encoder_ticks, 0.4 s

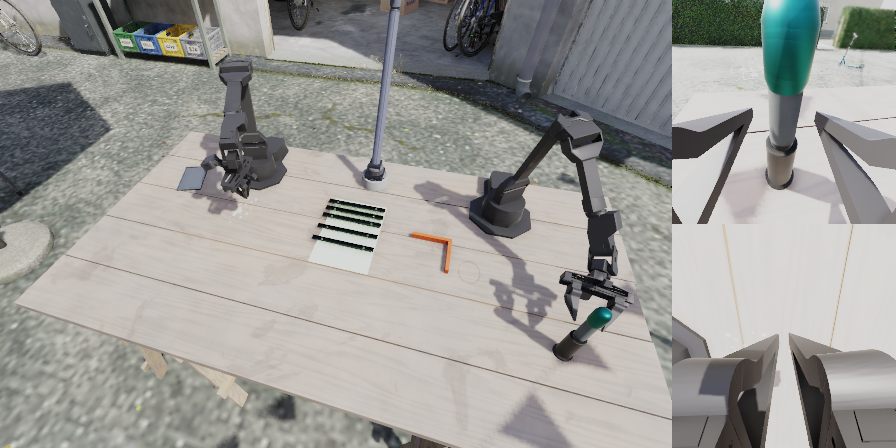R joints 20 -10 117 0 74 107, 335 -368 905, 0 0 -100, 100 6 0, 9. L joints -37 13 124 111 51 42, 517 628 898, 94 -20 -26, -20 -98 0, 56. Camera 1066 196 1683, -64 -22 -73, -29 96 -3
2279,1933,3376,2049,2885,3264,9,1629,2191,3455,3313,2627,2524,56

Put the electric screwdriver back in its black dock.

2279,1933,3376,2049,2885,3264,9,1579,2145,3501,3272,2661,2536,56
